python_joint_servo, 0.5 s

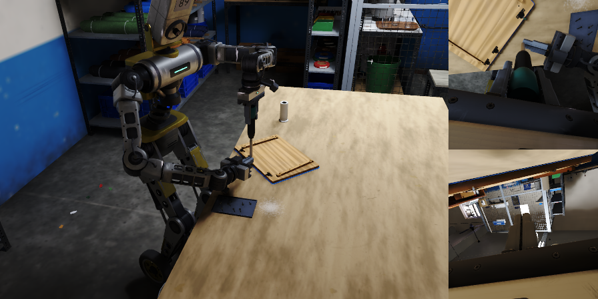R joints 39 35 -64 78 -37 51 -102, 442 -10 74, 0 99 -14, -100 0 0, 1. L joints 93 12 -79 85 92 -102 -106, 443 0 252, 0 0 -100, 1 -100 0, 36. Torso joints 388. Base. Camera 1139 -1091 888, -52 69 -51, 81 59 -4
right.servo_j([0.673, 0.602, -1.109, 1.361, -0.650, 0.884, -1.787])
right.gripper.move(0.001)
left.servo_j([1.619, 0.209, -1.372, 1.489, 1.599, -1.783, -1.846])
left.gripper.move(0.036)
torso.move(0.388)
base.move(0.000, 0.000, 0.000)

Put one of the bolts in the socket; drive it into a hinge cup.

right.servo_j([0.671, 0.602, -1.107, 1.363, -0.648, 0.884, -1.789])
right.gripper.move(0.000)
left.servo_j([1.613, 0.218, -1.362, 1.493, 1.595, -1.786, -1.465])
left.gripper.move(0.026)
